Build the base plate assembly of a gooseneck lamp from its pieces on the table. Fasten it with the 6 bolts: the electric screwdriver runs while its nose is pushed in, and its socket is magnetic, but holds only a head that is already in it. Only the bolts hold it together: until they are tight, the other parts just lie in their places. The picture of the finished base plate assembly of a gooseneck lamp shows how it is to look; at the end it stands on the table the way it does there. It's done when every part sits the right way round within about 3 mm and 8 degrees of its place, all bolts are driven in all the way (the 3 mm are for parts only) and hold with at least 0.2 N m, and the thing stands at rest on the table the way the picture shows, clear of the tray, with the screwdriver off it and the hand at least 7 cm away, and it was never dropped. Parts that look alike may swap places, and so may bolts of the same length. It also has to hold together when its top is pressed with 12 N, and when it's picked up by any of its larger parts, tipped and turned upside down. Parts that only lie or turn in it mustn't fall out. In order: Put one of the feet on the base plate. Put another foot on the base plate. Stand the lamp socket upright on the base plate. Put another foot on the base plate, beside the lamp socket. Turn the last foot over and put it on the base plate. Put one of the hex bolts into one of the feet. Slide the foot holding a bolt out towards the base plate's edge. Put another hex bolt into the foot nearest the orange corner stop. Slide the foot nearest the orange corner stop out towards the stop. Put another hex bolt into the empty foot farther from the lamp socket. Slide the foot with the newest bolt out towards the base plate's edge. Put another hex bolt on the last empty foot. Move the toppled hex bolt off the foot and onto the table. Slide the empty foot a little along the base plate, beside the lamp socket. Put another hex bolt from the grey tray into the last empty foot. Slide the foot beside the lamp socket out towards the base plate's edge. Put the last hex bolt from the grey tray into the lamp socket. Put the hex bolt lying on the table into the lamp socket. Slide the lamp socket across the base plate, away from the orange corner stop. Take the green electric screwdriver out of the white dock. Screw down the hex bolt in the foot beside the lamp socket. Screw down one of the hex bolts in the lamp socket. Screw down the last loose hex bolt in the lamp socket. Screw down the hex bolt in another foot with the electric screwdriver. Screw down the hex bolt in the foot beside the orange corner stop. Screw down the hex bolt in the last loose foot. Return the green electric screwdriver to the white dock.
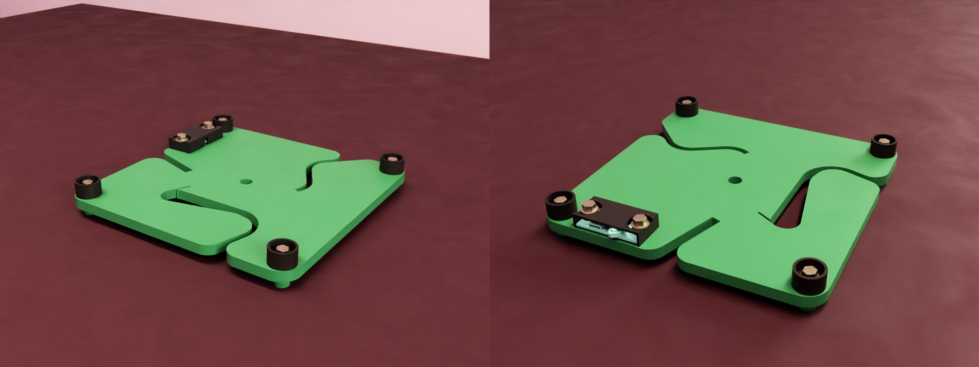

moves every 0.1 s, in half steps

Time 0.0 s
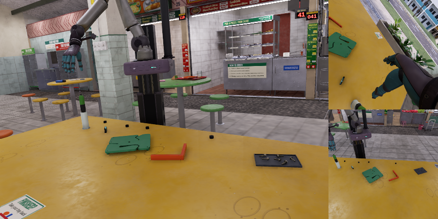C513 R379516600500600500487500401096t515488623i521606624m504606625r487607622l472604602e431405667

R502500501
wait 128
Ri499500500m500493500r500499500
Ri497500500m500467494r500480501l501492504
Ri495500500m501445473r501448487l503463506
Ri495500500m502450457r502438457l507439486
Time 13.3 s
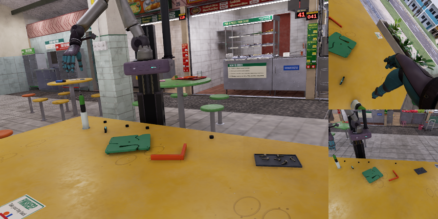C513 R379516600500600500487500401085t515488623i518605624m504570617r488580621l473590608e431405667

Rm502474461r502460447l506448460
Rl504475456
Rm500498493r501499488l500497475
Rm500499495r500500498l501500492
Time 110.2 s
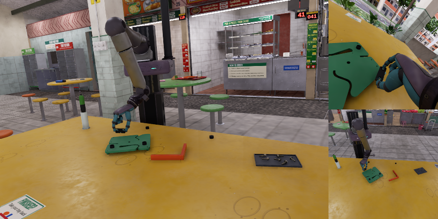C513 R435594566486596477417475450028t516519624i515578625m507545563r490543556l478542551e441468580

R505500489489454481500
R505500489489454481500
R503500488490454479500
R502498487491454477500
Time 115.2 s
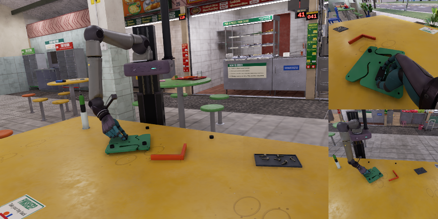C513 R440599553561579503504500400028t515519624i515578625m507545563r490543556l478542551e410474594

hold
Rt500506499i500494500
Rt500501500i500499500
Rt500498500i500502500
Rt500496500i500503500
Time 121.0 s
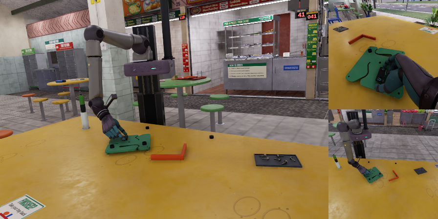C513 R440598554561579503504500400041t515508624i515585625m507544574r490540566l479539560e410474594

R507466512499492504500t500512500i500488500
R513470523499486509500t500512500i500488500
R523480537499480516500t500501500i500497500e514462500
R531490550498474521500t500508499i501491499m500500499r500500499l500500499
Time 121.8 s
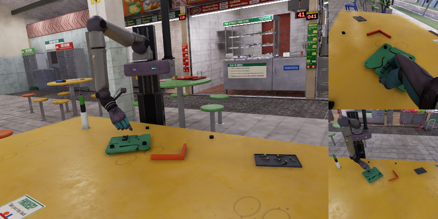C513 R448595568542590513530500405005t515532622i516561623m507544573r491540565l479539558e415463593

R537500573489464527500t499484504m500500502
R537502573489462527500r500500501
R540504573488462525500m499500501
R540504573486462524500
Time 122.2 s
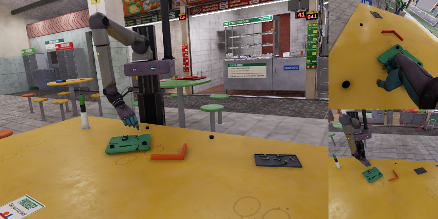C513 R453595580526596514549500413021t515522624i515572625m506544574r491540566l479539559e419460592

R538504572484462523500
R537502571484462523500
R538502569484464520500
R539502567482464519500
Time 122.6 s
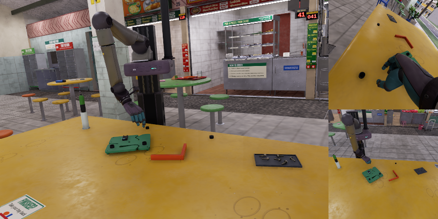C513 R459596591511599509566500425021t515522624i515572625m506544574r491540566l479539559e424460590

R537502564483468518500
R531500557484470516500
R524500547487476513500
R516502537490482510500
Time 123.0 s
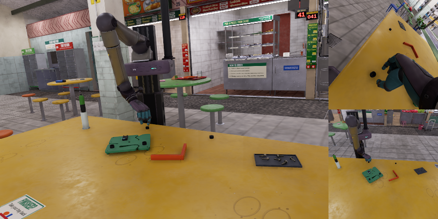C513 R463596599502600502577500436021t515522624i515572625m506544574r491540566l479539559e430462586

R510502524494490506500
hold
hold
hold
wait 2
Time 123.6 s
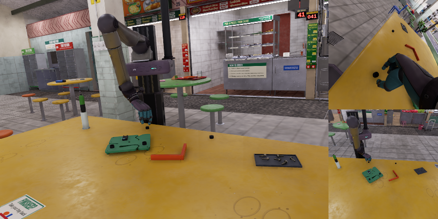C513 R464597601500600500579500439021t515522624i515572625m506544574r491540566l479539559e431463585

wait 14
R501502503
R502504504
R504508505
R506510506
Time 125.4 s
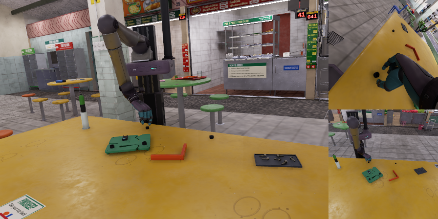C513 R464598601500600500579500439021t515522624i515572625m506544574r491540566l479539559e431464584

R506512506
R504512508
R504512505
R502512504
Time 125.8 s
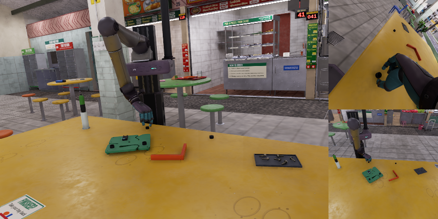C513 R465599602500600500579500439021t515522624i515572625m506544574r491540566l479539559e432467583

R503514502
R502514501
R502514501
R500514500
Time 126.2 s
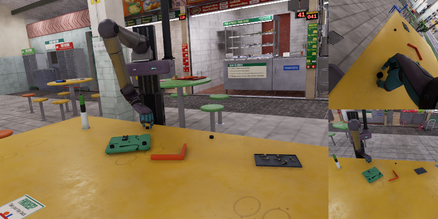C513 R466602602500600500579500439021t515522624i515572625m506544574r491540566l479539559e432470583

R499514502
R499512502
R499512502
R499500502
hold
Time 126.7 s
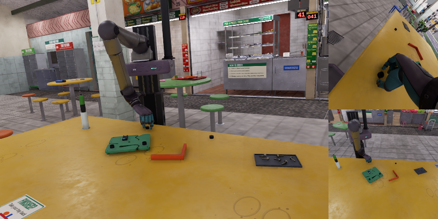C513 R466603602500600500579500439021t515522624i515572625m506544574r491540566l479539559e432472582

Ri500500501
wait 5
R498500503t500504500i500494500
Rt500505500
Ri500493499
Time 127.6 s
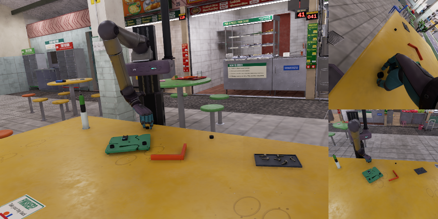C513 R466603602501600500579500439017t515525624i515569626m506544574r491540566l479539559e431471583

Rt500504500i500492499
Rt500503500
Rt500504500i500495500
Rt500504500i501495500
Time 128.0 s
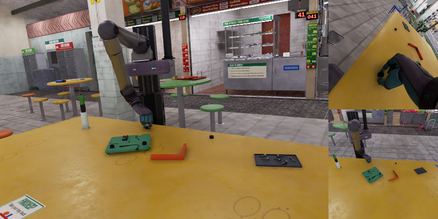C513 R465603602500600500579500439010t515529624i515563626m506544574r491540566l479539559e431471583

Rt500504500i501495500
Rt500501500i501496499
Rt500504499i501494498m500500497r499501498l500500498
Rr500500497
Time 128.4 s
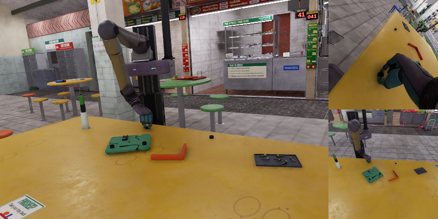C513 R465603602500600500579500439008t515529625i516561626m506544574r490540565l479539559e431471583

Rt500508498i500493498m501500497r500500497l501500497
Rm501500497r500500497
Rm500500497r500500497l501501498
Rt501507499m500500497l500501498
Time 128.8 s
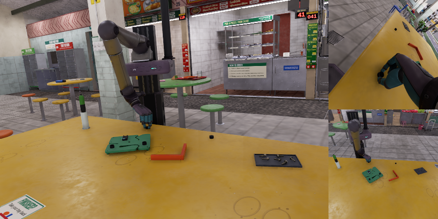C513 R465603602500600500579500439008t515530624i515560625m507544569r490540562l479540556e431471583

Rm500500497r500501498
hold
hold
R499498502
R501494503
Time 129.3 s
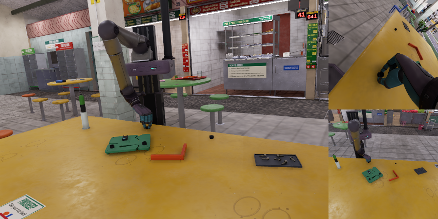C513 R465603602500600500579500439008t515530625i515560626m507544567r490541560l479540554e431471583

R501490503
R502484501
R500480500t501507498
R500484500
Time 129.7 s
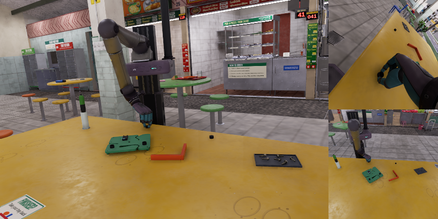C513 R465601602500600500579500439008t515530625i515560626m507544567r490541560l479540554e432469583

hold
hold
hold
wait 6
Rt501507498
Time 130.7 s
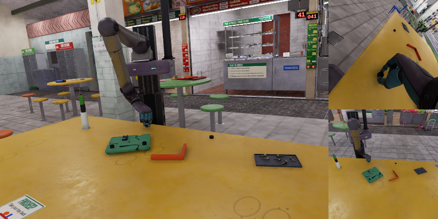C513 R465600602500600500579500439007t515530625i515560626m507544567r490541560l479540554e432468583

hold
hold
Ri501494499
hold
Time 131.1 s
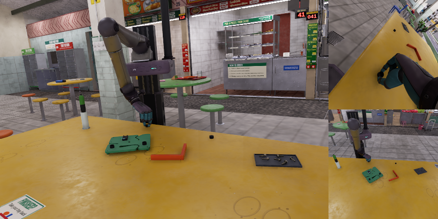C513 R465600602500600500579500439007t516530624i515561626m507544567r490541560l479540554e432468583

hold
Ri501493498
hold
hold
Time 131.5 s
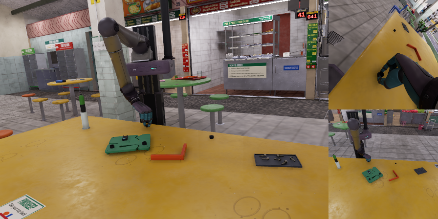C513 R465600602500600500579500439007t516530624i516561626m507544567r490541560l479540554e432468583

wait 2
R499496502
R499484502
R496470499500502500500
R488466489500508500500
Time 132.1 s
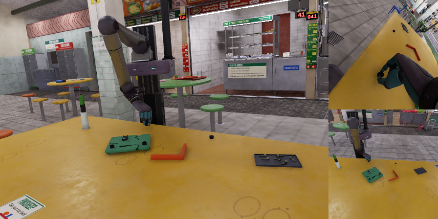C513 R465598602500600500579500439007t516530624i516561626m507544567r490541560l479540554e432466584

R480470477500518500500t501506499
R470482463500528500500
R462492453500534500500
R457496446500540500500
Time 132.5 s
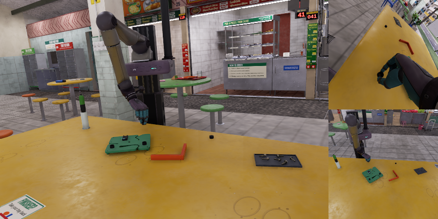C513 R460595596500600500569500427008t516530625i516561626m507544567r490541560l479540554e430460586

R453498441500542500500
R454496440498544499500
R452496439497546501500
R454496440499546502500
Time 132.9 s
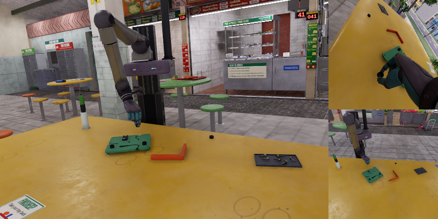C513 R453594586501600500549500413007t516530625i516561626m507544567r490541560l479540554e427458589

R453496437499546502500
R452496436500546500500
R449494436500546500500
R447496435500546500500
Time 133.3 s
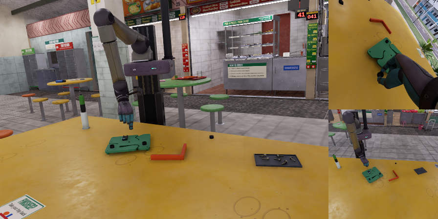C513 R445594575501600500525500403007t516530625i516561626m507544567r490541560l479540554e426456590

R448496434499546502500
R452500436499544502500
R457500439499542502500
R463500448500538500500
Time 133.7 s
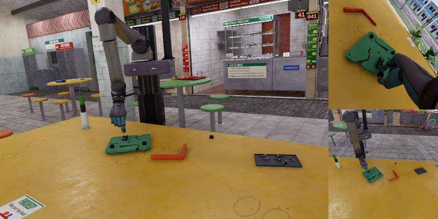C513 R437594565500600500501500400007t516530625i516561626m507544567r490541560l479540554e428455590

R469498457500532500500
R477504470500524500500
R486510481499516502500
R492512490
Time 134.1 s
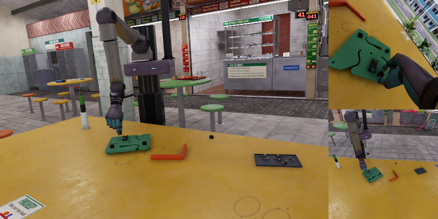C513 R434595560500600500487500401007t516530625i516561626m507544567r490541560l479540554e430455588

hold
R497502501
hold
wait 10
Rt500506498
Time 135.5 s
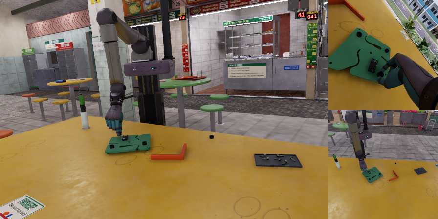C513 R433596559500600500487500401007t516530625i516561626m507544567r490541560l479540554e431456588

hold
hold
hold
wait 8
R499502502
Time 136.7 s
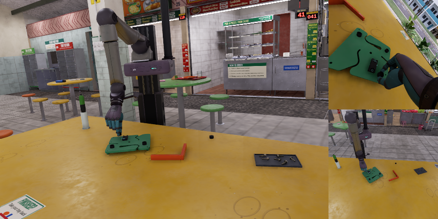C513 R433596559500600500487500401008t516530624i516561626m507544567r490541560l479540554e431456588

R500512500
R498518499
R497518501
R499514502
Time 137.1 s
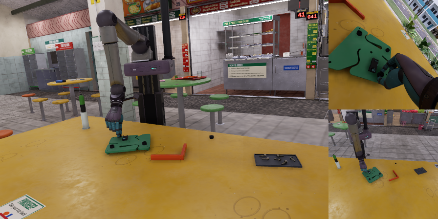C513 R433598559500600500487500401008t516530624i516560626m507544567r490541560l479540554e430459587

hold
hold
hold
Rt500503500i500496499
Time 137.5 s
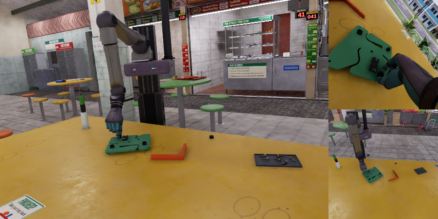C513 R433599559500600500487500401008t516530624i516560626m507544567r490541560l479540554e430460587

Rt500501500i500499500
Rt500498500i500502500
Rt500496500i500504500
Rt500491499i500512499m500500502r500500501l500500501
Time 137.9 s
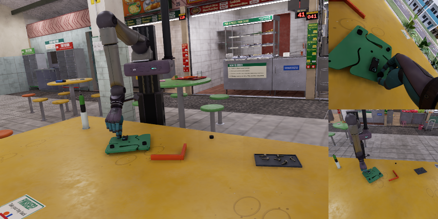C513 R433599559500600500487500401011t515527624i516562626m507544567r490541560l479540554e430460586

Rt500492500m500499503r500499503l500500502
Rt500497500i500507500m500498504r500498503l500500503
Rm500500505r500499503l500500502
Ri500499500l500500502
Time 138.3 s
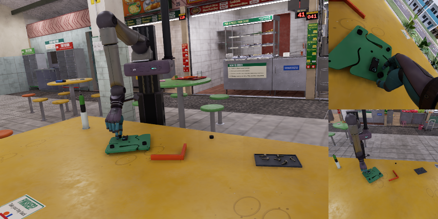C513 R433599559500600500487500401022t515521624i515573626m507543571r490539563l478540557e430460586

Rm499501503r500500502
hold
Rm500500501r500500502l500499501
hold
Rl501499501
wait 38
R499492502
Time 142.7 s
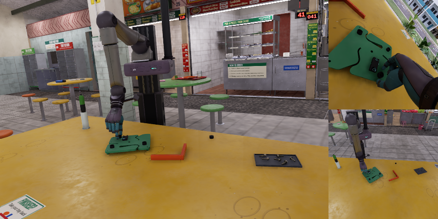C513 R433599559500600500487500401021t515522624i516572625m506543574r491540566l479539559e430460586

R499482502
R501466503
R501452503
R501446503
